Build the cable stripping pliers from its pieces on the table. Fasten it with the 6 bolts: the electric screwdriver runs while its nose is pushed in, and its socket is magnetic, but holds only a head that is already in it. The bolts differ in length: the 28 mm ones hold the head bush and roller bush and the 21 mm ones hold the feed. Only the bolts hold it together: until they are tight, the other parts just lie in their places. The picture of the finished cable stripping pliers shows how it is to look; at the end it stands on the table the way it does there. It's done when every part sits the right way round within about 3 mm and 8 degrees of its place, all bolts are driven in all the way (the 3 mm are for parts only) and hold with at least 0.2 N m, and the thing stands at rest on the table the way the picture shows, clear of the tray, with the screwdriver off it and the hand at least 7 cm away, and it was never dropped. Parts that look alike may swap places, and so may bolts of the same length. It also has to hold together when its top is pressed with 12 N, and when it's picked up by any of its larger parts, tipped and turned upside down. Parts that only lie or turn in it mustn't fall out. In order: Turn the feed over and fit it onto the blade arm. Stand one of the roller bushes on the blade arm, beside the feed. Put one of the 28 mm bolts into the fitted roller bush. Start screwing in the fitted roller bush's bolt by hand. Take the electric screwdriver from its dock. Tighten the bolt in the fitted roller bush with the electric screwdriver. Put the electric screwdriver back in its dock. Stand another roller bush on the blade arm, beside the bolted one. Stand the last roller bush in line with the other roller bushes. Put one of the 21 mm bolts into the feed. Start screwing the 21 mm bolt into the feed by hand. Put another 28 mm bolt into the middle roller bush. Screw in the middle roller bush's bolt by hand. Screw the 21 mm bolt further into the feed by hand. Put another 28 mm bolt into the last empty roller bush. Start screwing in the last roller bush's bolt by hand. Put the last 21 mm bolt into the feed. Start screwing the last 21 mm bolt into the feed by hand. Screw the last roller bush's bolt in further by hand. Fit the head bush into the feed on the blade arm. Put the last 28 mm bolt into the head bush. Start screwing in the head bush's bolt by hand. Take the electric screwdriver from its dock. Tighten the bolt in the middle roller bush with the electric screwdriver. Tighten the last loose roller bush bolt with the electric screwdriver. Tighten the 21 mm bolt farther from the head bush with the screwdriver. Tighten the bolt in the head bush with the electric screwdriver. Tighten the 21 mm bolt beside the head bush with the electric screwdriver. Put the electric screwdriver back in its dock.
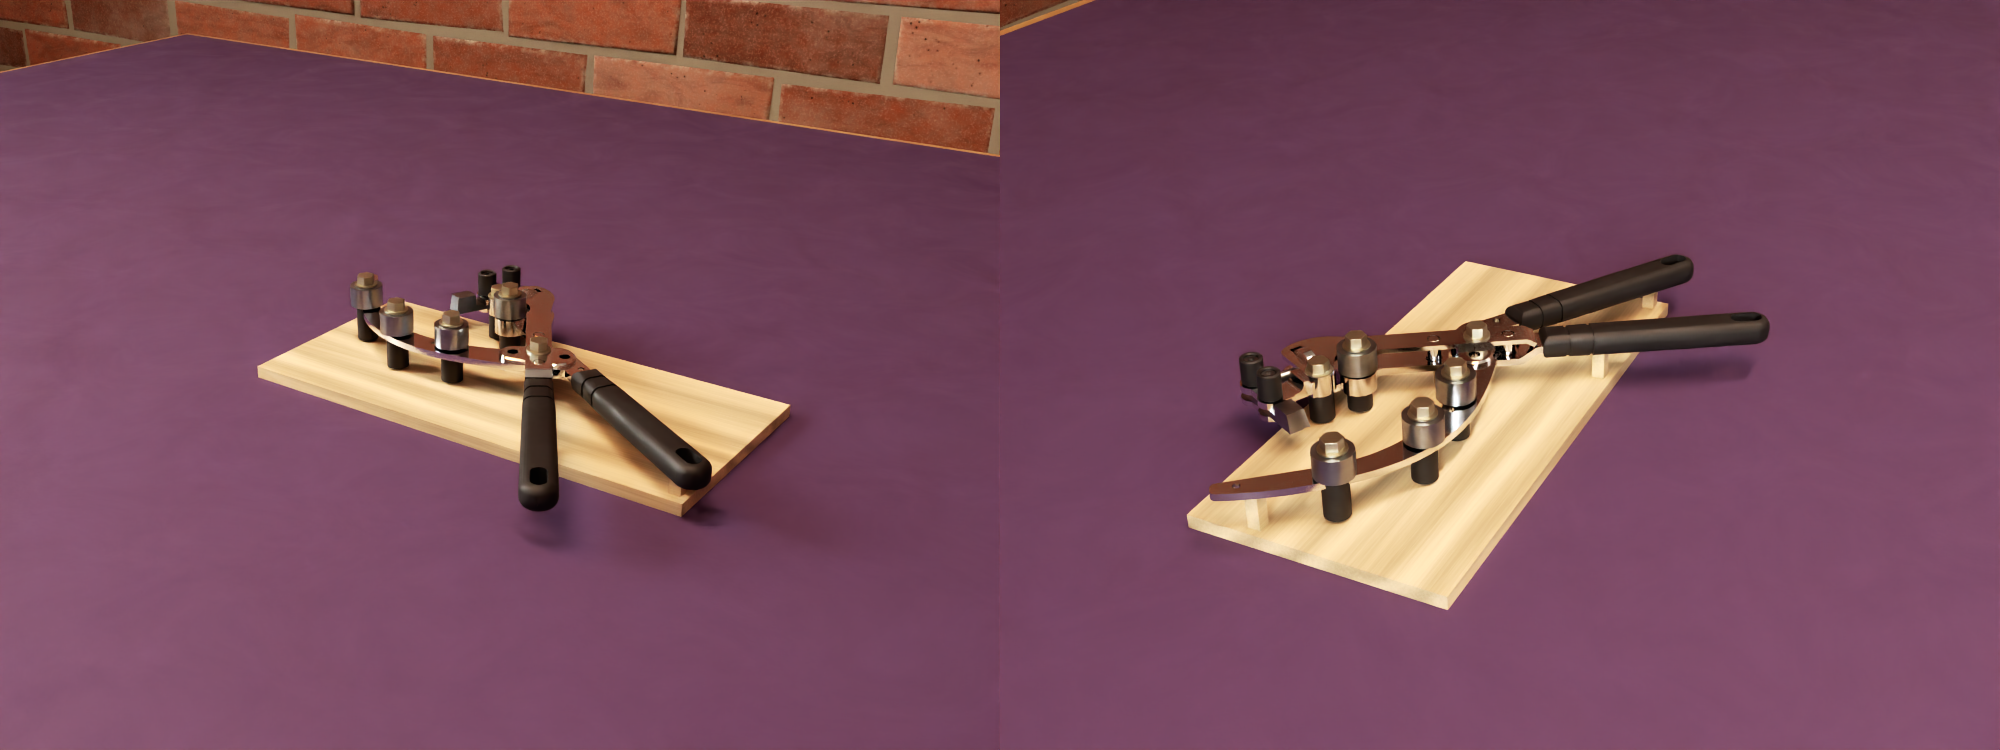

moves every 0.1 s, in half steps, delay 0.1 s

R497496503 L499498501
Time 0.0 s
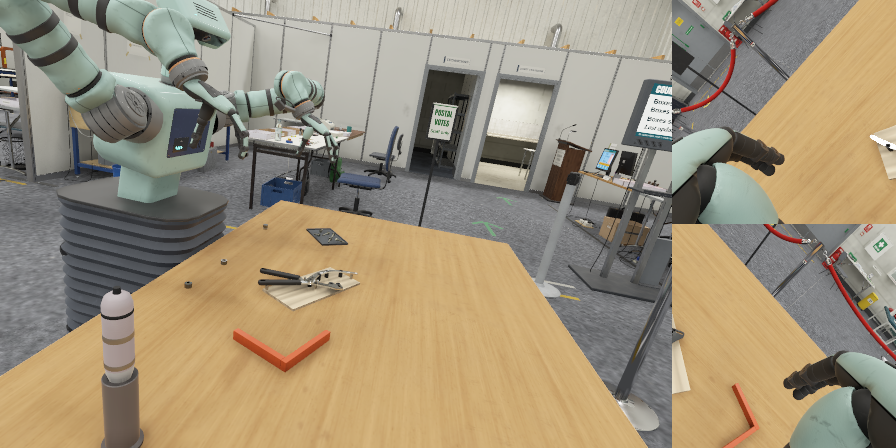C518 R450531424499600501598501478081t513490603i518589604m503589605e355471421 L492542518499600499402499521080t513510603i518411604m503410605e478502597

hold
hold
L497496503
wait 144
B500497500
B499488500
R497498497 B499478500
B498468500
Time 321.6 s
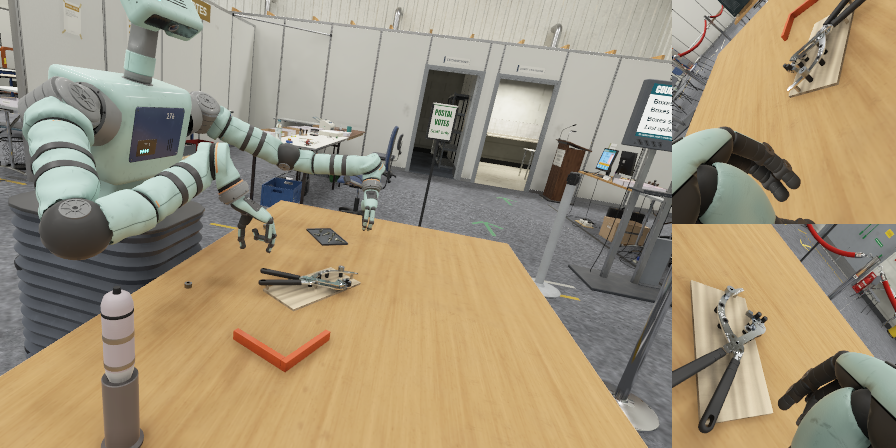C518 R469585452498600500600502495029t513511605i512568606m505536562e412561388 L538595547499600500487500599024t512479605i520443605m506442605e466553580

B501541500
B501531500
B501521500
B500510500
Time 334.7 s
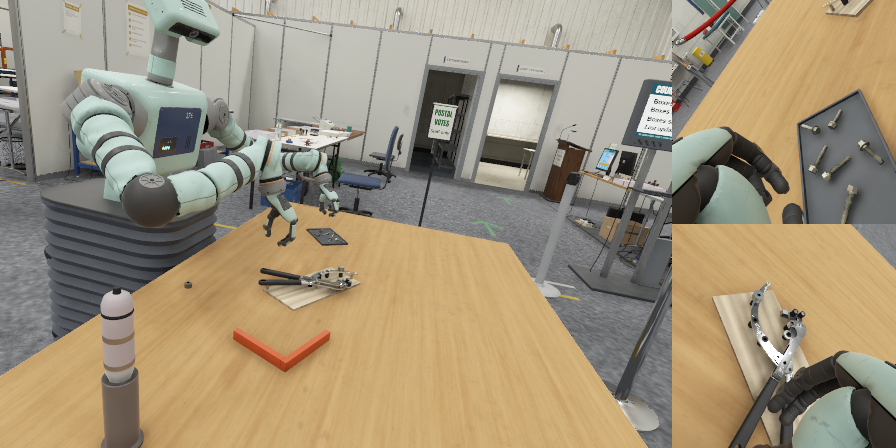C518 R475587470466592519586538466025t513520605i520557606m505557605e428553409 L506602577498600499418499557004t515473590i515448592m505464563e426569631

R506502505515524522500t501512497i499493498m500494498 L492510503500464500500
R506504505516524521500t502523492i499488496m500489496 L492508503500464500500
R506504505518524519500t499500500i500501500m500500501 L493508505500466500500
R507504504518524519500t499493502m500504502e503510508 L493508505500470500500
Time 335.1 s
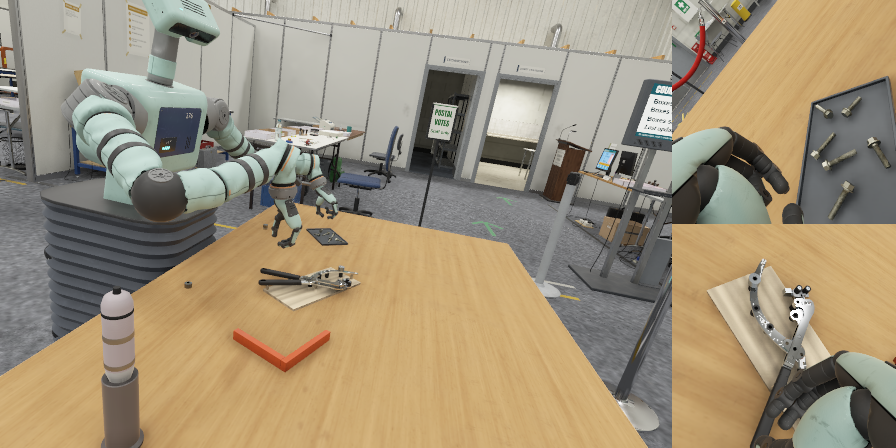C518 R476589472457582537570557457002t514534601i519548603m505549603e430552411 L505605578499600499405499532004t515473590i515448592m505464563e424573629

R507502504519524521500i501507502 L493506502501478499500
R506502505521526519500 L494502500501488499500
R505504507520526516500 L497498500
R503506506522524515500 L499498499500498500500
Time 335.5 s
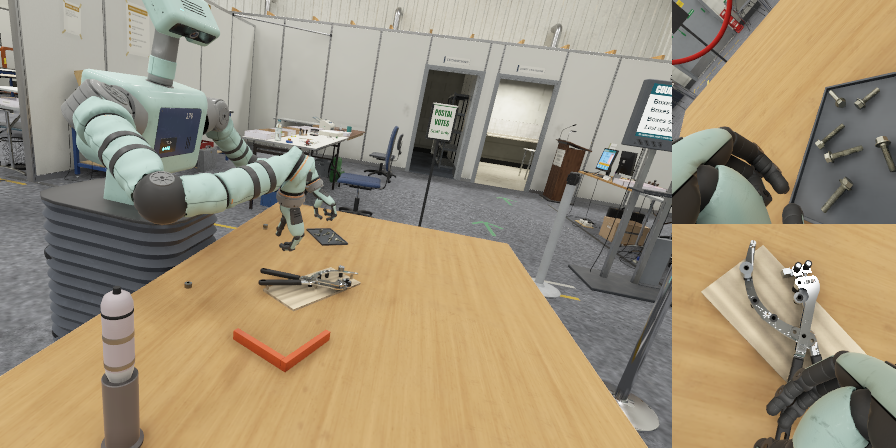C518 R478589474454568557552573455019t513524604i520555605m505555605e430554411 L504607578499600499402500518004t515473590i515448592m505464563e422575628

R503504506523524513500
R504504504523524513500
R503506506523524513500
R503504506524524512500e482532502
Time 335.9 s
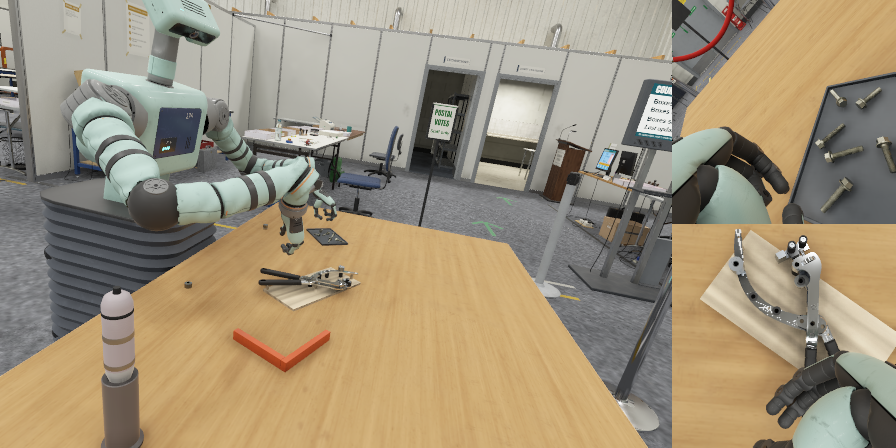C518 R479591476460551576535585461019t513523604i520555605m505555605e427558411 L504607578499600499402499518004t515473590i515448592m505464563e423575627

R502504507526524510500
R502506507527526509500
R502506507526524508500
R502508510523522508500 L497496500
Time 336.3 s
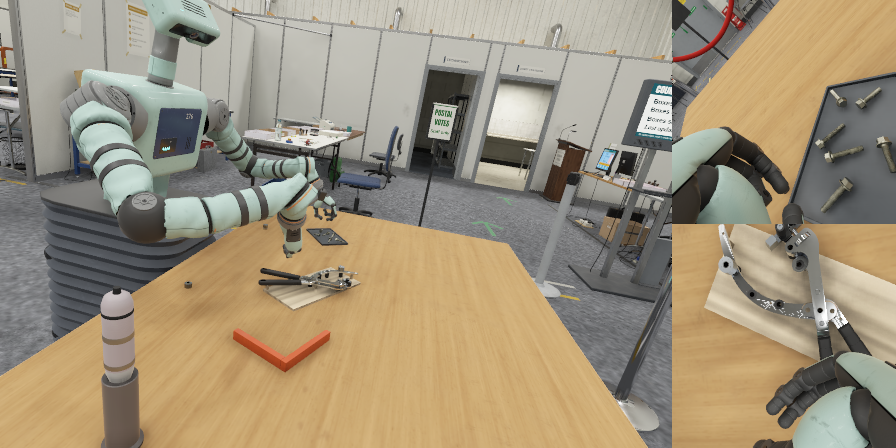C518 R481592478472532591521594474019t513523604i520555605m505555605e421566411 L504607578499600499402499518004t515473590i515448592m505464563e423575628

R500514511520518505500
R499520513513512501500
R498518511506506500500
R495510509503502500500
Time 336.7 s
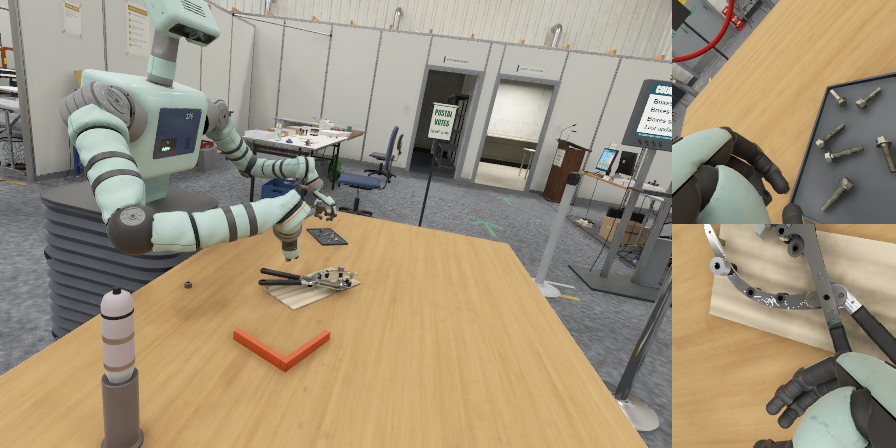C518 R481595481482519597516597483019t513523604i520555605m505555605e418571413 L504607578499600499402499518004t515473590i515448592m505464563e423575628

R496504504
hold
R497498500
R497498500
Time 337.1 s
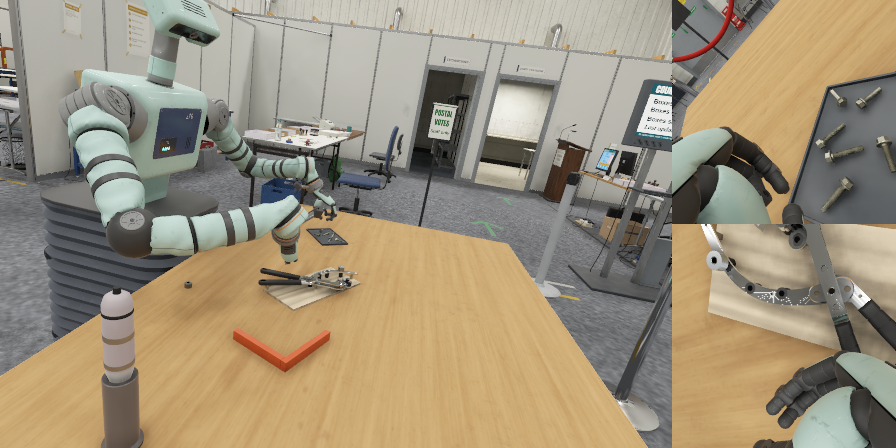C518 R481597482483519597516597484019t513523604i520555605m505555605e417572413 L504607578499600499402499518004t515473590i515448592m505464563e423575628

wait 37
L499498499
L497500497
L497506494
L495520487500502500500
L495530482500504500500
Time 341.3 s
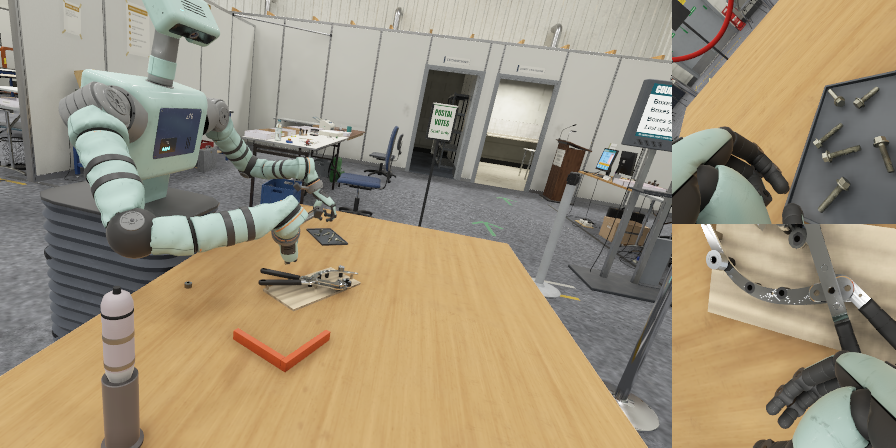C518 R481597482483519597516597484019t513523604i520555605m505555605e417572413 L504608577499600499402499518004t515473590i515448592m505464563e422577626

L494530486
L495524493
L498516496
L499510499
